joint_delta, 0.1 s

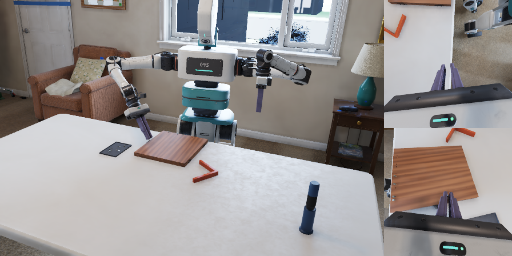R joints 84 70 -101 110 -80 41 -31, 476 -215 58, 29 52 -80, 88 -47 1, 6. L joints 89 66 -64 113 -80 113 -41, 390 320 235, 0 0 -100, -100 0 0, 16. Torso joints 300. Base. Camera 2025 326 767, -91 -19 -37, -21 98 3

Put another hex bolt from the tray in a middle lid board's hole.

R534460484583373559697494 L500500500500499500500500 B500500500
